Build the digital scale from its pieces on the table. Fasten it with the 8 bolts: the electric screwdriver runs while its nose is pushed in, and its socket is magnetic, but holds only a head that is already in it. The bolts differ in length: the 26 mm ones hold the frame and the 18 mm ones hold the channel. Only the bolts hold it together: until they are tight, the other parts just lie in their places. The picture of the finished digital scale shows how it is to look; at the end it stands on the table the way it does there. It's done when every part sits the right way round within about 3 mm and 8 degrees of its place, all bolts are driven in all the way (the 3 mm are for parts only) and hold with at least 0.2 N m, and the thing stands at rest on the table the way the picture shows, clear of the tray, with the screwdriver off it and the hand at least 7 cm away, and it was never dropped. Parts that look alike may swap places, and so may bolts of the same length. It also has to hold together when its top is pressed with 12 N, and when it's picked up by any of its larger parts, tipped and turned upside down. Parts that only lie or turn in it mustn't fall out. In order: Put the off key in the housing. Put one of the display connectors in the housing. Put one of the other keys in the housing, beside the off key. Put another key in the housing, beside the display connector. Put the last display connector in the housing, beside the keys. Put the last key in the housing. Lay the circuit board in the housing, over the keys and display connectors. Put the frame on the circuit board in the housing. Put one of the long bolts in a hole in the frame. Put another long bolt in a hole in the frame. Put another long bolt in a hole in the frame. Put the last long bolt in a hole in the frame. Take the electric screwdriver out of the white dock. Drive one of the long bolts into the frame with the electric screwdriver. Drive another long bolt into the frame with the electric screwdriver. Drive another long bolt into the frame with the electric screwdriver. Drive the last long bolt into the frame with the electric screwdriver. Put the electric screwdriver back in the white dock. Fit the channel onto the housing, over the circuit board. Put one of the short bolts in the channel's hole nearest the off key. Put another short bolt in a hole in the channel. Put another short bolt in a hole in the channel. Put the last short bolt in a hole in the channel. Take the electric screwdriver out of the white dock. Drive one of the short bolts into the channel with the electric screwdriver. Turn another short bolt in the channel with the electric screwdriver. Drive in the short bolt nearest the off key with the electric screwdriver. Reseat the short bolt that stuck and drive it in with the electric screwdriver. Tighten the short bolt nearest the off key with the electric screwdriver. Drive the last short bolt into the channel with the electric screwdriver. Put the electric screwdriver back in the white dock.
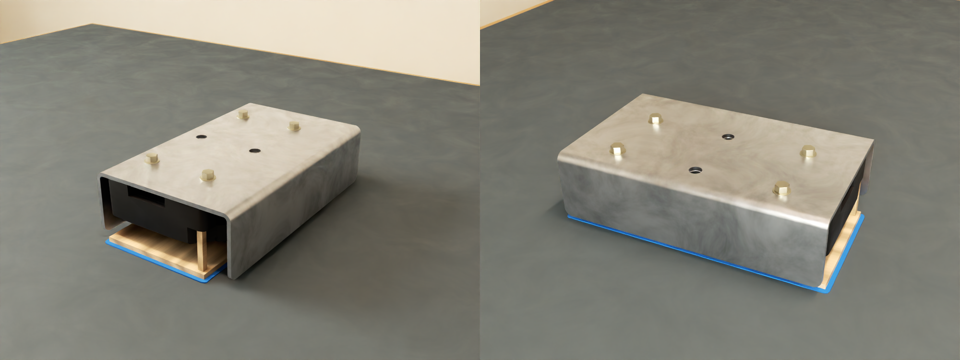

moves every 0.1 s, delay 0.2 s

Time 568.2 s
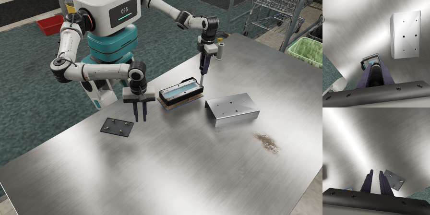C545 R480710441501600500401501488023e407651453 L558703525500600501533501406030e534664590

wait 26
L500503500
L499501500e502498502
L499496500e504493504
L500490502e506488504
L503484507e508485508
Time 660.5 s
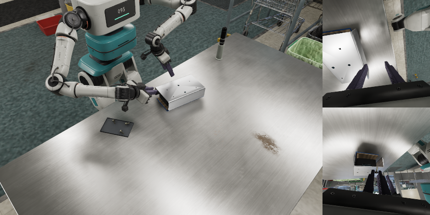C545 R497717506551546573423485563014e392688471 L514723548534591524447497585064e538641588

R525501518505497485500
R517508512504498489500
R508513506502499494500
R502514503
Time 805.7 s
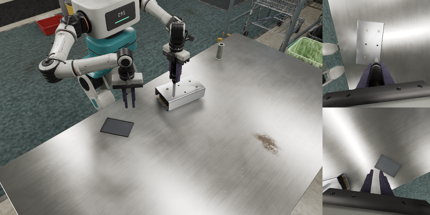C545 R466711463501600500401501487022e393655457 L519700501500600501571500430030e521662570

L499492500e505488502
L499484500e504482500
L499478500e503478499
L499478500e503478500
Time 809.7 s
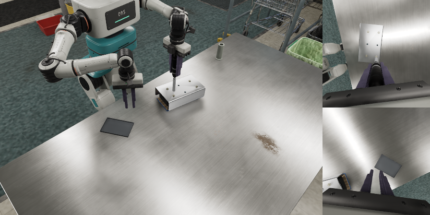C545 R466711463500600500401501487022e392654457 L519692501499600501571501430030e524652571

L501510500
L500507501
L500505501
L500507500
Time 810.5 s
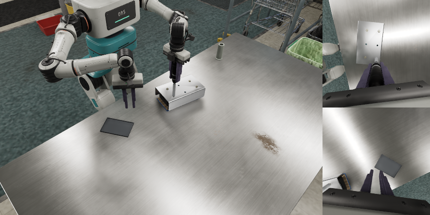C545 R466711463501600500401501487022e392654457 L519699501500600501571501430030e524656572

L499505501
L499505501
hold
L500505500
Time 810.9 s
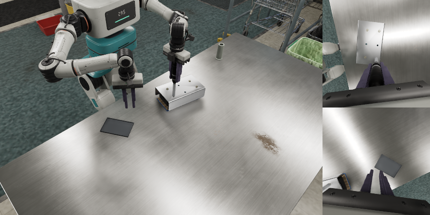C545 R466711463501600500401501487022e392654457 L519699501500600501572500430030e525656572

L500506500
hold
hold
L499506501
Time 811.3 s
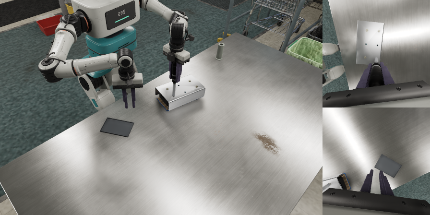C545 R466711463501600500401501487022e392654457 L519700501500600501571501430030e524656572

hold
L500507501
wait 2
L500508500
hold
L500509501
hold
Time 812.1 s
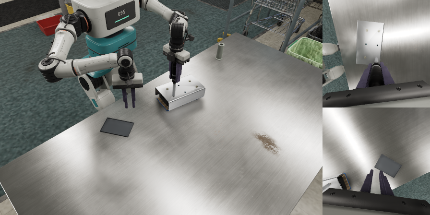C545 R466711463501600500401501487022e392654457 L519700501500600501571500430030e524656572

hold
L500510500
hold
hold
hold
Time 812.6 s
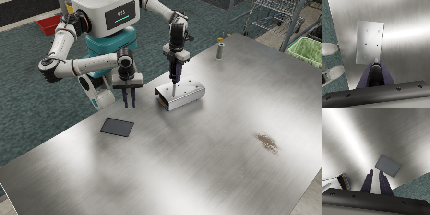C545 R466711463501600500401501487022e392654457 L519700501500600501571500430030e524656572

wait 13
Le486531494
hold
hold
hold
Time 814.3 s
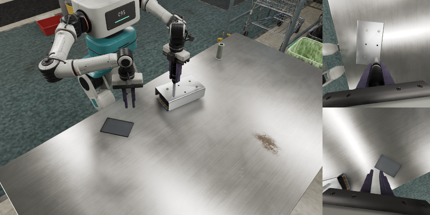C545 R466711463500600500401501487022e392655457 L519700501500600501571500430030e521662569

hold
hold
hold
hold
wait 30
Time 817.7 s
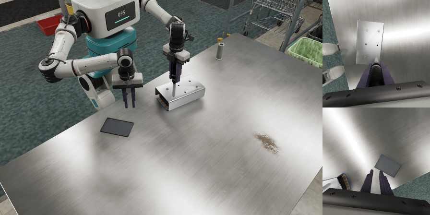C545 R466711463501600500401501487022e393655457 L519700501500600501571500430030e521662570

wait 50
L500508501
L500504501
L499497500e503494502
L501490502e507486503
L505485507500499501500e511484507
L511478515500497500500e515482512
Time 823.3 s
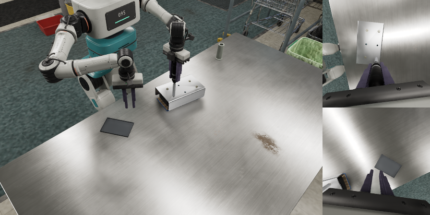C545 R466711463500600500401500487022e393655457 L519699501499600501571501430030e522660570

L519475525501496499500e520480518
Re499503500 L524487530501495499500e525488526
L531495534501494500500e528493534
L534496539501493501500e529490541
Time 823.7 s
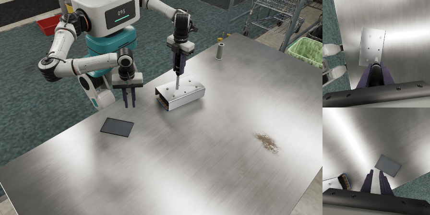C545 R466711463501600500401501487022e392654457 L527691511500600500575500434030e531654579

Re500499500 L533496541500493501500e527484546
L533497541500493500500e523481548
Re499496500 L533499541501493500500e518479547
L534502540501493501500e514480546
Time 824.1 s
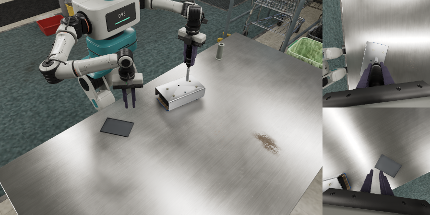C545 R466710463501600500401501487022e392654457 L541690528500600500582500442030e543648599

Re500503500 L535499539500493501500e509483543
L534497540500493500500
L533499540501493500500
L533498538500493500500
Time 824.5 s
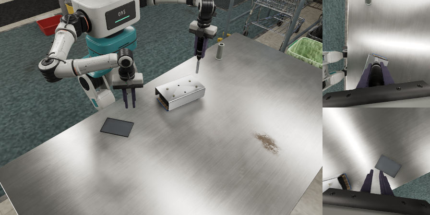C545 R466711463500600500401500487022e392655457 L556691546499600500587501451030e547642618

L533499540500493499500e501499532
L532498538501493499500
L528497533501494500500
L522498527500495500500
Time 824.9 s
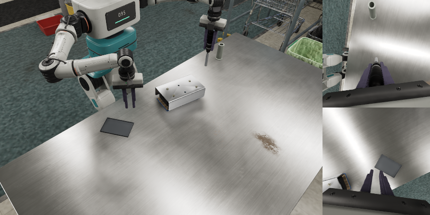C545 R466711463501600500401501487022e392655457 L571690563499600500592501461030e548642632

L516499519500496499500
L509499512
L503499505
L501499501
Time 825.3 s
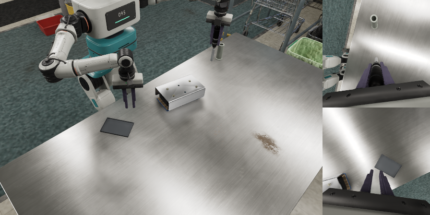C545 R466711463500600500401501487022e392655457 L578690573499600500594501467030e547643638

hold
hold
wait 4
B501500503
R505500502500499500500 L500499506500499500500 B503500515
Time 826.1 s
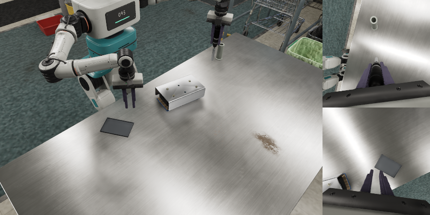C545 R466711463500600500401501487022e392655457 L578690573499600501594501466030e547643638

R515500505500496500500 L502499518500496501500 B507500531
R522500509500495500500 L503500528500495501500 B509500540
R518500508500496500500 L501500523500496500500 B508500535
R503500502500499500500 L499499504500499500500 B505500519
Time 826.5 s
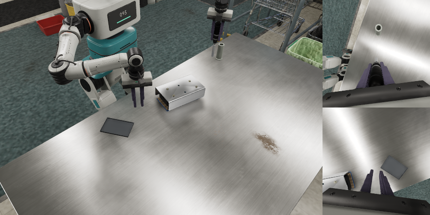C545 R483711468500600501403501474022e411655454 L581690591499600501598501479030e543643652

R486500493500503499500 L499497483500503500500e504495487
R479501489500505499500 L500498473501505500500
R484500492500504499500 L500498478500504500500
R493499497500502500500 L500500490
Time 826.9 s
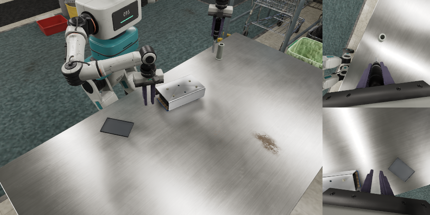C545 R485711468501600501404501474022e413655453 L582690591499600501598501479030e543642651

hold
R499500499 L500499500500500499500
hold
R499500499 L500499498
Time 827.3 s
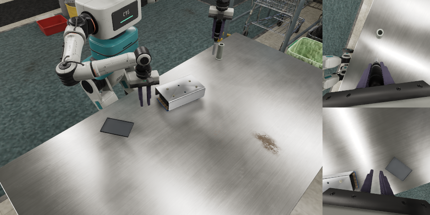C545 R483711467501600500403501475022e411655453 L582690589499600500598501478030e544642650

R499500500 L500499499
R500500500
hold
hold
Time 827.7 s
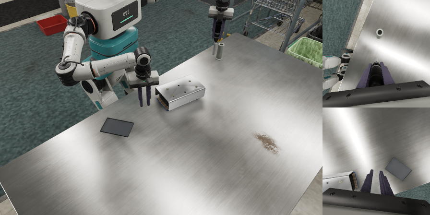C545 R483711467501600501403501476022e410655452 L582690588499600500598501478030e544642649

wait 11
R502500502500501500500
R505501506500504500500
R511501512500509500500
R518502520500515500500
R525503528500519500503
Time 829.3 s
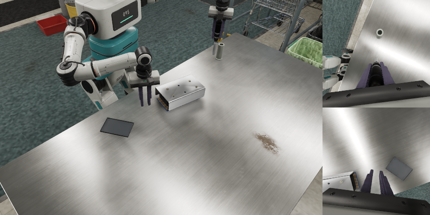C545 R485711468501600500402501480022e414655453 L582690588499600500598501478030e544642649

R530504535500523500500
R533505539500526500500
R535505539500527499500
R535505537500527499496
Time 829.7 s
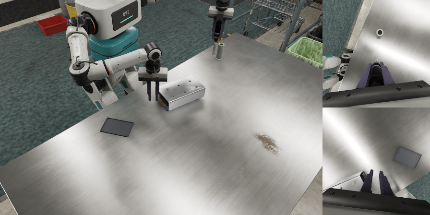C545 R496712482500600500401500511025e430657458 L582690588499600500598501478030e544642649

R534506537500527500500
R534507537500527499495
R535507537500527499505
R535506538500527499500
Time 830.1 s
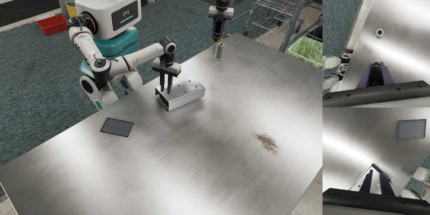C545 R512715499500600500414500551021e448659468 L582690588499600500598501478030e544642649

R534504538500527499500
R533504538500527499500
R534504537499526499500
R532503535499525499500
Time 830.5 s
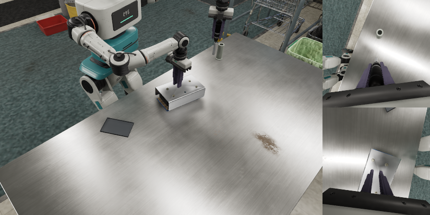C545 R527718516500600500442500581020e464659484 L582690588499600500598501478030e544642649

R528503531500522499500
R522503524500517498500
R515502516500512498500
R509501509500507499500
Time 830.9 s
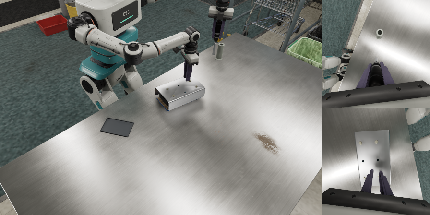C545 R540719531499600499474500597020e474658501 L582690588499600500598501478030e544642649

hold
hold
hold
hold
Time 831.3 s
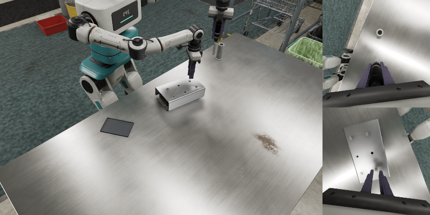C545 R543720535500600499483501599020e475657505 L582690588499600500598501478030e544642649

hold
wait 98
R499503500
R498507500
R498511500500499500500
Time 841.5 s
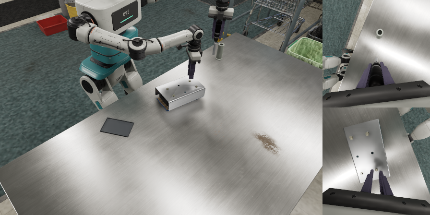C545 R543720535500600499483501599020e475658504 L582690588499600500598501478030e544642649

R500514500
R500512500500499499500
R500509501
R500506500
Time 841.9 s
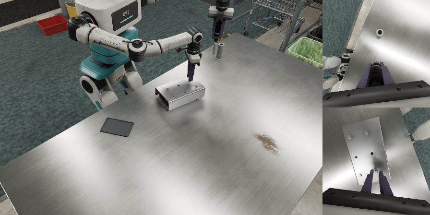C545 R543725535500600499482501598020e474661504 L582690588499600500598501478030e544642649

R500504500500500500480
hold
hold
hold
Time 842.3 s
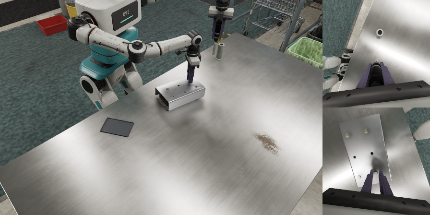C545 R543728535501600499481501598020e474662504 L582690588499600500598501478030e544642649

hold
hold
hold
hold
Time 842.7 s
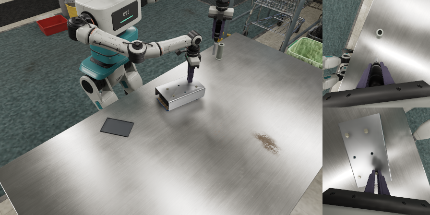C545 R543728535501600499481501598009e474662504 L582690588499600500598501478030e544642649

hold
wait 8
Re501488497
hold
hold
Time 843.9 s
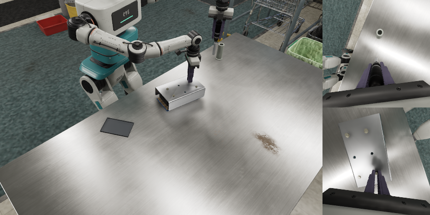C545 R543728535501600499481501598009e474659503 L582690588499600500598501478030e544642649

hold
hold
hold
hold
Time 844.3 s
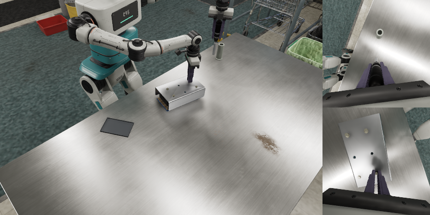C545 R543728535501600499481501598009e474659503 L582690588499600500598501478030e544642649

hold
hold
hold
hold
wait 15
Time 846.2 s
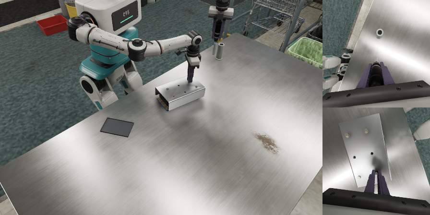C545 R543728535501600499481501598009e474659503 L582690588499600500598501478030e544642649

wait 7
R500500500500497500500
R500500500500493500500
R500500500500490500500
R500500500500489500500
R500500500500488500500
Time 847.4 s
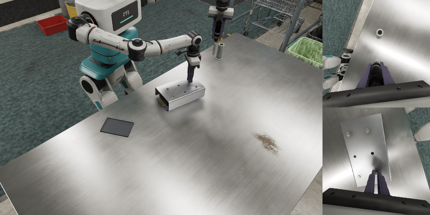C545 R543728535501600499475501597009e474658503 L582690588499600500598501478030e544642649

R500500500500488500500
R500500500500488500500
R499500500500488500500
R499500500500488500500
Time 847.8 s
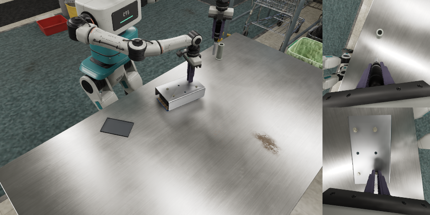C545 R543728535501600500459501591010e474658503 L582690588499600500598501478030e544642649

R499500500500488500500
R500500500500489500500
R500500500500490500500
R499500500500492500500
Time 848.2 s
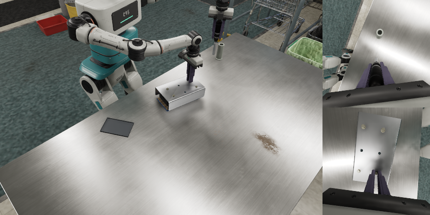C545 R543728535501600500444501583010e474658503 L582690588499600500598501478030e544642649

R499500500500494500500
hold
hold
hold
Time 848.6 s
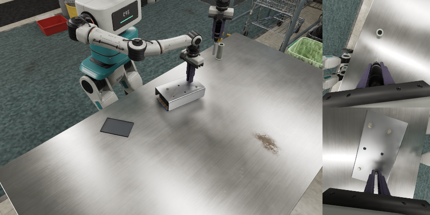C545 R543728535501600500435501576010e474658503 L582690588499600500598501478030e544642649

hold
hold
hold
hold
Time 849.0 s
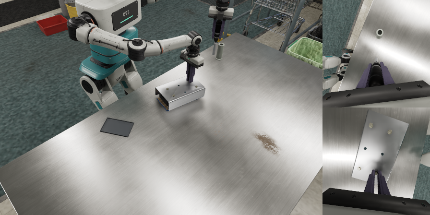C545 R543728535501600500435501576010e474658503 L582690588499600500598501478030e544642649

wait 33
R499500501500500500514
R499500501500500500510
hold
hold
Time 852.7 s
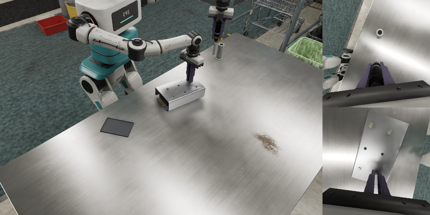C545 R543728535501600500435501576012e474658503 L582690588499600500598501478030e544642649

hold
R501500499
hold
hold
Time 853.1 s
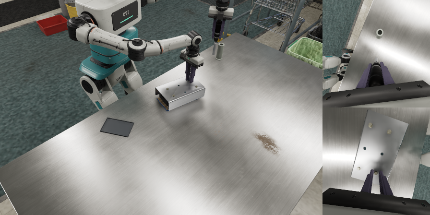C545 R542728535501600500435501576020e474658503 L582690588499600500598501478030e544642649

hold
R500497500
R500494500
R499489498
R497484496
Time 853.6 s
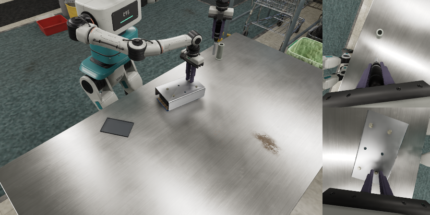C545 R543727535501600500435501576020e474657503 L582690588499600500598501478030e544642649

R492483490500501500500
R487485483500502500500
R480490474500504501500
R474497466500505501500
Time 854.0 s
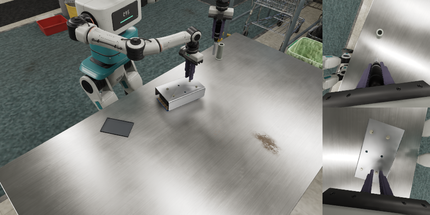C545 R539720530502600500436501577020e472654496 L582690588499600500598501478030e544642649

R471501461500506500500
R470503459500506501500
R472502462500505501500
R476501467501505501500
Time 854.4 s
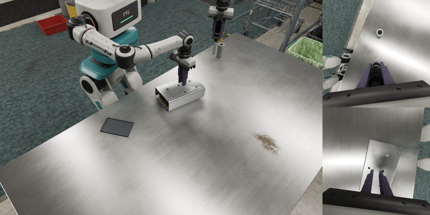C545 R527719514502600499443502582020e460655479 L582690588499600500598501478030e544642649

R482501475500504501500
R488501484500502501500
R494501492
R498500497
